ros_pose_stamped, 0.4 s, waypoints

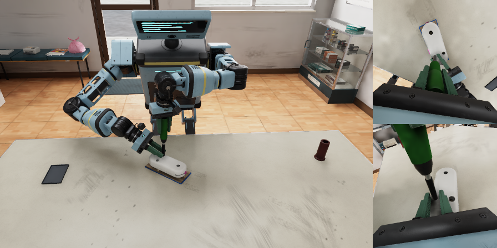R 502 -58 67, 30 82 -49, 94 -34 2, 21. L 507 -42 194, -2 -6 -100, 34 -94 5, 30. Camera 1402 -4 785, -84 5 -54, 6 100 0
right_pose: {position: {x: 0.5018, y: -0.0580, z: 0.0669}, orientation: {x: -0.704, y: -0.499, z: -0.417, w: 0.285}}
right_gripper: {position: 0.0213}
left_pose: {position: {x: 0.5072, y: -0.0419, z: 0.1942}, orientation: {x: 0.985, y: 0.172, z: -0.013, w: 0.028}}
left_gripper: {position: 0.0298}

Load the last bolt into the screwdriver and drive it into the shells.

right_pose: {position: {x: 0.5010, y: -0.0584, z: 0.0601}, orientation: {x: -0.708, y: -0.500, z: -0.409, w: 0.285}}
right_gripper: {position: 0.0212}
left_pose: {position: {x: 0.5043, y: -0.0516, z: 0.1934}, orientation: {x: 0.985, y: 0.172, z: 0.003, w: -0.001}}
left_gripper: {position: 0.0002}
